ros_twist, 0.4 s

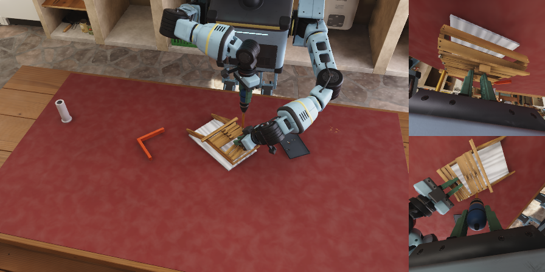R 461 37 263, 0 0 -100, -77 -64 0, 36. L 551 32 102, -34 -62 -71, 88 -48 0, 17. Base. Camera 1561 153 1241, -65 -17 -74, -22 97 -3

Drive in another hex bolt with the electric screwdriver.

right_twist: {linear: {x: -0.001, y: -0.001, z: -0.011}, angular: {x: 0.00, y: 0.00, z: 0.00}}
right_gripper: {position: 0.026}
left_twist: {linear: {x: 0.000, y: 0.000, z: 0.000}, angular: {x: 0.00, y: 0.00, z: 0.00}}
left_gripper: {position: 0.010}
cmd_vel: {linear: {x: 0.000, y: 0.000}, angular: {z: 0.000}}
